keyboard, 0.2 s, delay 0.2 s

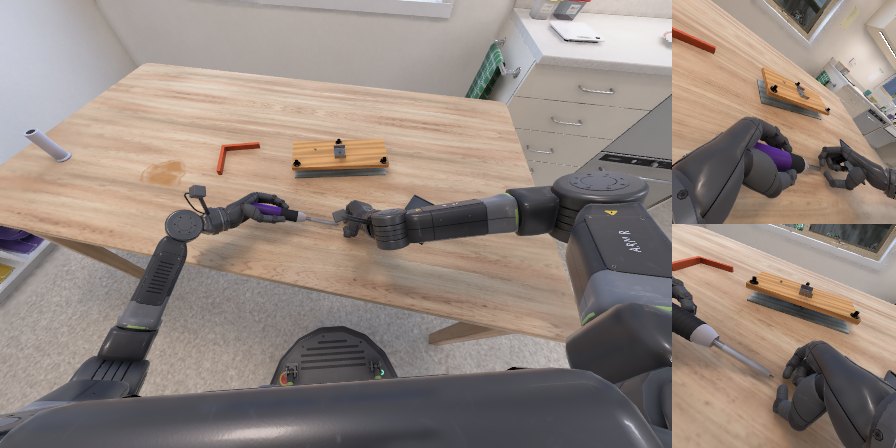R 29 559 343, -37 93 3, 3 -2 100, 3, tips 18 34 107, 18 60 108, 7 43 74, -10 40 66, -21 39 60. L -141 497 348, 94 33 -9, -3 -18 -98, 23, tips 15 -26 124, 23 -64 125, 6 -64 125, -10 -43 56, -22 -42 51. Base. Head -3 53. Camera 558, 0 85 53, 100 -1 0

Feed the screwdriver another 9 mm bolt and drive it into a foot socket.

L> x15
